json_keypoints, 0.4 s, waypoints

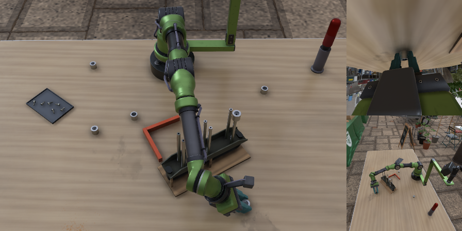R 582 208 21, -11 61 -79, -98 -18 -1, 23. Camera 1025 34 956, -63 -2 -78, -1 100 -2
{"arm": {"points": [594.6, 135.5, 115.7, 603.0, 212.1, 21.2, 560.6, 204.2, 20.9]}}

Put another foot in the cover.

{"arm": {"points": [581.9, 127.4, 158.1, 589.0, 202.8, 63.5, 556.0, 198.3, 63.3]}}
